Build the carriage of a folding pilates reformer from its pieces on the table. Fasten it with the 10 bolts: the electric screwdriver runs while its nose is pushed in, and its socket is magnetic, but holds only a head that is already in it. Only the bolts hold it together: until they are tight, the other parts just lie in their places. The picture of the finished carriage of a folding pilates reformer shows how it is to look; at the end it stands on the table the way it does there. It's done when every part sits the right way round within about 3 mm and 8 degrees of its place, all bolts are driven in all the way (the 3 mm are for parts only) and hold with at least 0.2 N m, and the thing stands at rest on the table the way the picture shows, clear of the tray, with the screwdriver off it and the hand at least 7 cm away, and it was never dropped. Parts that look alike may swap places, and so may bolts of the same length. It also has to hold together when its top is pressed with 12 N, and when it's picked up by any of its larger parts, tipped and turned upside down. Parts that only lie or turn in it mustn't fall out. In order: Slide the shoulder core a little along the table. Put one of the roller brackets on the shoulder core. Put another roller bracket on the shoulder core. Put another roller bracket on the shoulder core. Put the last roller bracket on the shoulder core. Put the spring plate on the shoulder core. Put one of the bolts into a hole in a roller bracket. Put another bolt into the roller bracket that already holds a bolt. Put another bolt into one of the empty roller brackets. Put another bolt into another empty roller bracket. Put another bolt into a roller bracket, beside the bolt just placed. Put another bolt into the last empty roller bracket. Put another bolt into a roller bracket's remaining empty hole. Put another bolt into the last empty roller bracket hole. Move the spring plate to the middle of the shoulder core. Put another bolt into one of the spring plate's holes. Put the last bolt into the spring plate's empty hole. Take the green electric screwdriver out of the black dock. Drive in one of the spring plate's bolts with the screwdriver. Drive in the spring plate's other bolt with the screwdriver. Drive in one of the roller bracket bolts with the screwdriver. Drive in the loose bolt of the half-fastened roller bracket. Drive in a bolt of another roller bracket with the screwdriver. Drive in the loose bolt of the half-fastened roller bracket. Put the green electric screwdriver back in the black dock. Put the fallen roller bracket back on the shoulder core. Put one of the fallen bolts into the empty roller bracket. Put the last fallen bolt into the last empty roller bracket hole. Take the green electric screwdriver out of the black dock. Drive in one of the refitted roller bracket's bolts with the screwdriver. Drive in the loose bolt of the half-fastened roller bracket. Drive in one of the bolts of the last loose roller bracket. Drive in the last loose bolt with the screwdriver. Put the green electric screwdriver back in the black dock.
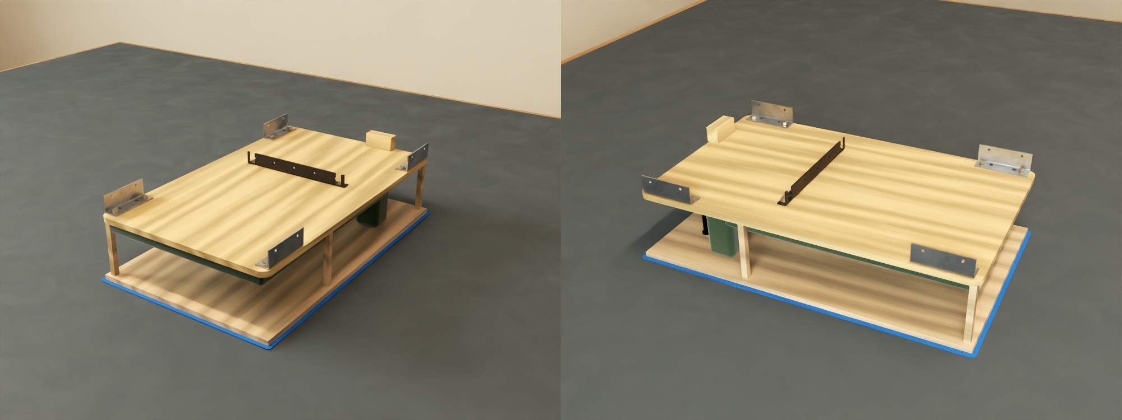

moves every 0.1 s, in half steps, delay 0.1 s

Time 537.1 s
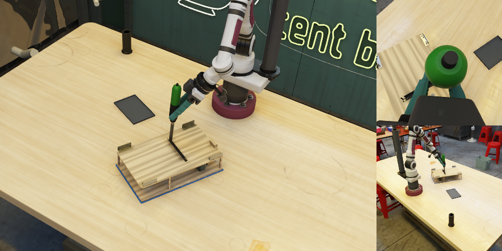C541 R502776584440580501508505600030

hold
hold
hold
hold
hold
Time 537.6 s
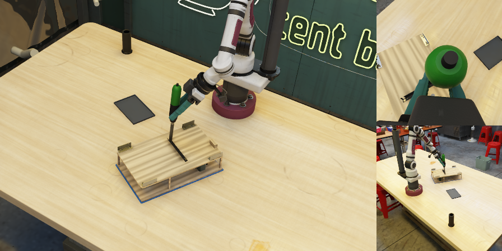C541 R502776584439580501508505600030

hold
hold
hold
hold
R500506500
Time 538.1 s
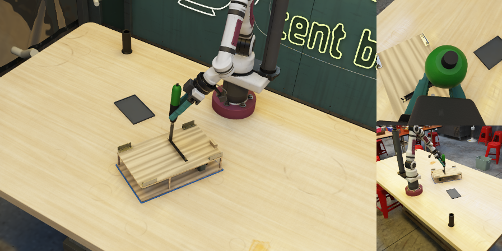C541 R502776584439580501508505600030

hold
R499506502
R499506502
hold
hold
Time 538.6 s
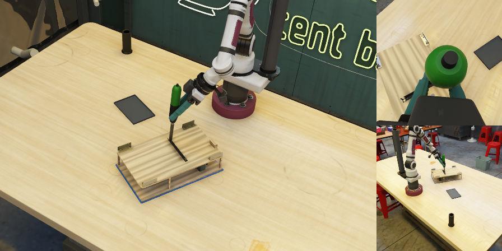C541 R502776584439580501508505600030

hold
hold
R500506500
hold
hold
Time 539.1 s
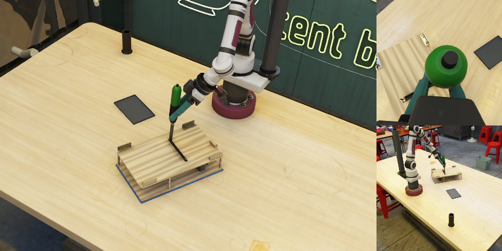C541 R502777584439579501508505600030

hold
hold
hold
hold
R498506499
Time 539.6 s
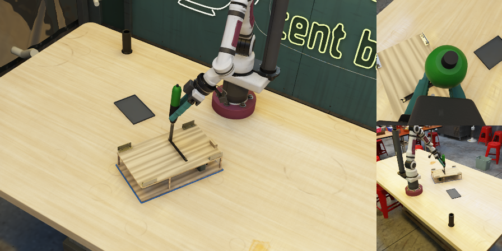C541 R502777584439579501508505600030

hold
hold
hold
hold
hold
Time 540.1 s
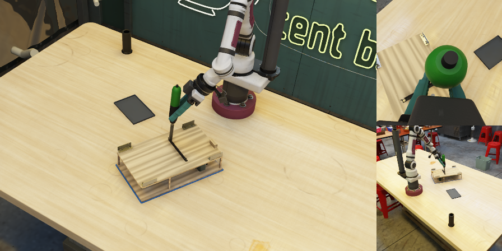C541 R502777584440580501508505600030

hold
hold
hold
R499504502
hold
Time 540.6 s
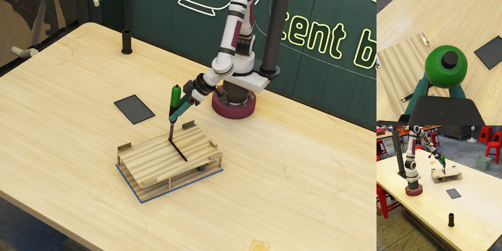C541 R502777584440580501508505600030

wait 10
R500502500
R500498500
R500492500
R499490502
R499490502
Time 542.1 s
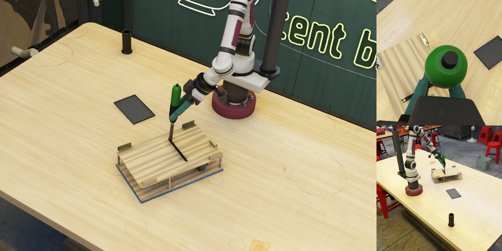C541 R502776584440580501508505600030

R499490502
hold
hold
hold
hold
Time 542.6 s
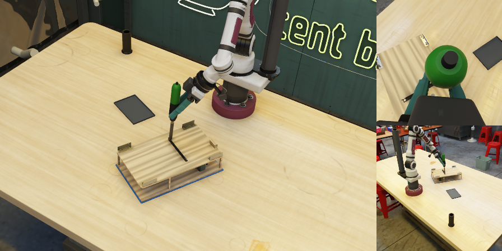C541 R502775584440580501509505600030

hold
hold
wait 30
R501494498
R503480491500498500500
R510468478501496498500
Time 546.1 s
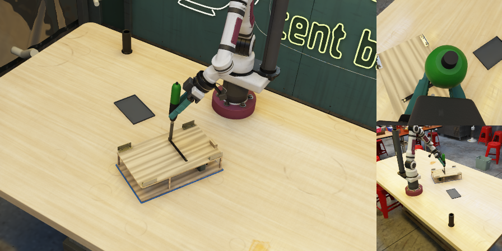C541 R502774584440580501509505600030

R524468451501488496500
R534476427504480495500
R540490417504476495500
R539500418504476495500
R534506434501482496500
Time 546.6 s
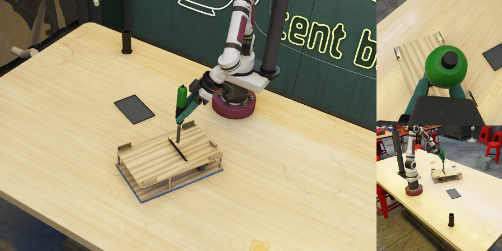C541 R508768571443582497497502600030

R525512454501488498500
R515516476
R506514489
R501508498
hold
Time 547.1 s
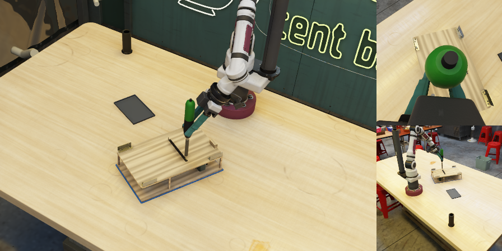C541 R514771561444583493488501599030

hold
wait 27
R502500501500498500500
R503504499500492500500
R501506498500490500500
R501508498500494500500
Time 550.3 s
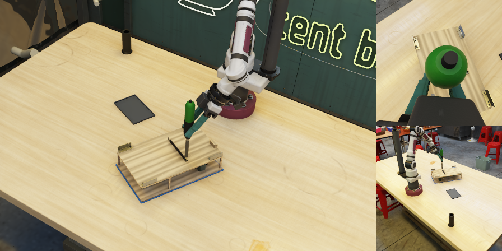C541 R514772561445583491485501599030

R500508500
R500506500
hold
hold
hold
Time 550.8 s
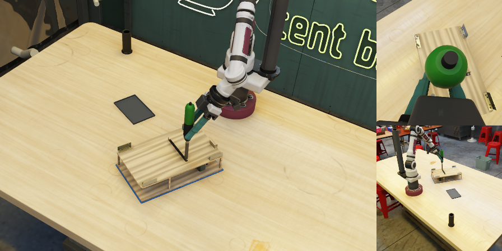C541 R514774560445583490483501598030

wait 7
R500500500
R500504500
R500508500
R502506501500498500500
R502504501498496499500
R501502503498496499500
R499502502498496499500
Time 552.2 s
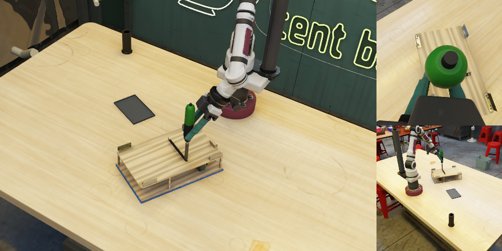C541 R514775560445582489481501598030

R500506500
R500510500
hold
hold
hold
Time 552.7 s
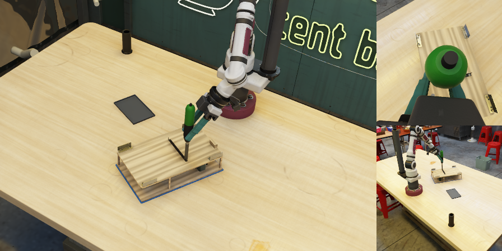C541 R514776561445582487480501598030

R500504500
hold
hold
hold
hold
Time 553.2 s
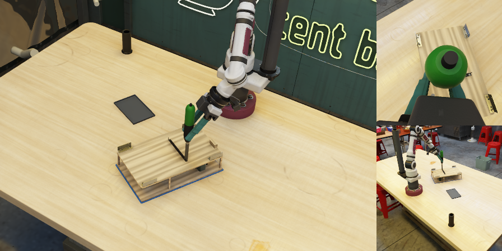C541 R514776561445582487480501598030

hold
hold
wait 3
R500506500
R500508500
hold
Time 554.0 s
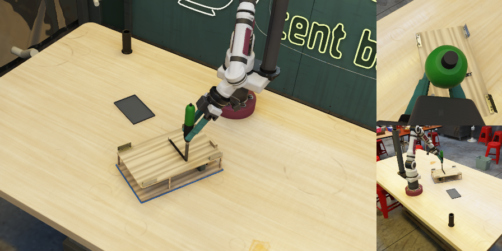C541 R514776561445582487480501598030

hold
hold
hold
hold
R500506500
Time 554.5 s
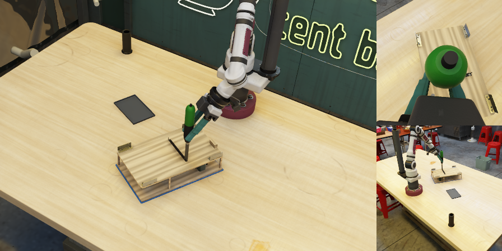C541 R514776561445582487480501598030

hold
hold
hold
R500506500
hold
